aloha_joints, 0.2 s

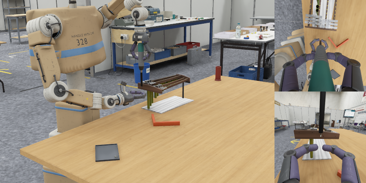R joints 16 13 -64 78 -2 17 108, 352 103 122, 42 91 1, 91 -42 0, 10, tips 0 -14 130, 0 13 130. L joints 131 5 -119 105 -56 33 -1, 349 98 300, 0 0 -100, 98 -19 0, 24, tips 0 22 130, 0 -19 131. Torso joints 542. Base. Camera 1088 -1554 640, -40 87 -27, 91 41 -3
[2.289, 0.086, -2.069, 1.835, -0.975, 0.575, -0.014, 0.19, 0.000, 0.022, 0.130, 0.000, -0.019, 0.131, 0.277, 0.221, -1.114, 1.369, -0.040, 0.300, 1.887, 0.08, 0.000, -0.014, 0.130, 0.000, 0.013, 0.130, 0.542, 0.000, 0.000, 0.000]

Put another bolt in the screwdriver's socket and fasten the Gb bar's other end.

[2.290, 0.084, -2.068, 1.832, -0.975, 0.578, -0.015, 0.07, 0.000, 0.009, 0.123, 0.000, 0.002, 0.118, 0.277, 0.221, -1.114, 1.369, -0.041, 0.300, 1.887, 0.08, 0.000, -0.014, 0.130, 0.000, 0.013, 0.130, 0.542, 0.000, 0.000, 0.000]
